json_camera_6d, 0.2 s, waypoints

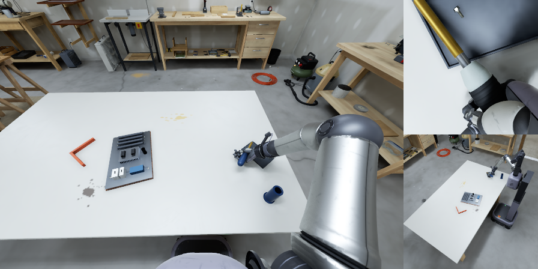R 181 83 720, -82 -25 52, 11 82 57, 0, tips 14 54 98, 17 61 105, 4 33 102, -11 49 102. Base. Head 0 50. Camera 1411, 0 -65 -76
{"arm": {"position": [0.181, 0.083, 0.720], "rotation": [0.566, -0.520, 0.639, 0.107, 0.815, 0.569], "gripper": 0.000, "thumb": [0.014, 0.054, 0.098], "index": [0.017, 0.061, 0.105], "middle": [0.004, 0.033, 0.102], "ring": [-0.011, 0.049, 0.102]}, "base": [0.000, 0.000, 0.000], "head": [-0.001, 0.865]}

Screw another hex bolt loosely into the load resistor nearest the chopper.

{"arm": {"position": [0.183, 0.080, 0.720], "rotation": [0.569, -0.513, 0.643, 0.078, 0.811, 0.579], "gripper": 0.000, "thumb": [0.017, 0.071, 0.088], "index": [0.017, 0.055, 0.104], "middle": [0.005, 0.026, 0.098], "ring": [-0.011, 0.049, 0.102]}, "base": [0.000, 0.000, 0.000], "head": [0.000, 0.866]}
